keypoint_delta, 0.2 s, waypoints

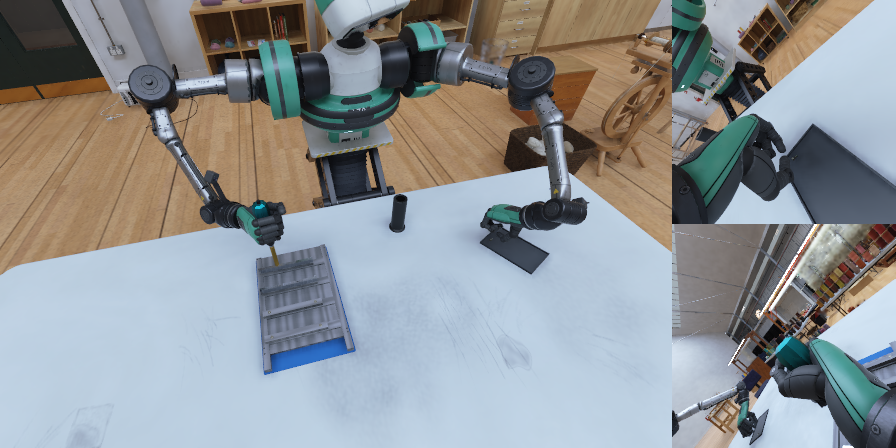R -125 485 518, 99 -6 15, 13 -18 -97, 0, tips 37 64 102, 20 36 71, 5 35 71, -9 29 68, -20 28 67. L 404 665 596, -13 99 3, 40 8 -91, 0, tips 17 -36 107, 18 -57 107, 6 -43 74, -10 -40 66, -21 -39 60. Base. Camera 694, -4 71 70, 100 5 0

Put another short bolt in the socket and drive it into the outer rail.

R499505500501497501501497501t497509494i501507483m499509483r499513481l498511481 L500500499t500500500i500500500m500500500r500500500l500500499
